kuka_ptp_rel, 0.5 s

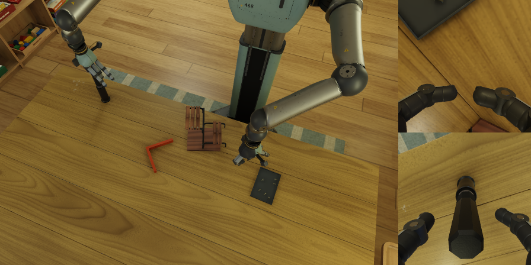R joints 100 72 -127 61 -72 16 5, 423 -676 191, -8 2 -100, 26 97 -1, 69, tips 0 -44 145, 23 103 129, 0 43 147, -23 101 130. L joints 81 20 -116 82 -58 -5 -67, 537 113 74, 2 -2 -100, 77 -64 3, 15, tips 0 18 128, 23 -98 133, 0 -15 130, -23 -97 134. Torso joints 836. Base. Camera 1106 123 1143, -50 -20 -85, -37 93 0

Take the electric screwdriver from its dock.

R: PTP_REL {A1 -5.77, A2 -1.68, A3 0.30, A4 -1.75, A5 5.16, A6 1.77, A7 1.49}
R: GRIP(56.4)
R: SET_thumb({thumb_x 0.0, thumb_y 3.8, thumb_z -0.1})
R: SET_middle({middle_x 0.0, middle_y -5.2, middle_z 0.0})
L: PTP_REL {A1 1.64, A2 -2.80, A3 -11.24, A4 -15.54, A5 4.91, A6 10.55, A7 -41.92}
L: GRIP(10.7)
L: SET_thumb({thumb_x 0.0, thumb_y -3.5, thumb_z -0.5})
L: SET_index({index_x 0.0, index_y 1.2, index_z 0.6})
L: SET_middle({middle_x 0.0, middle_y 3.9, middle_z -1.5})
L: SET_ring({ring_x 0.0, ring_y 2.2, ring_z 1.9})
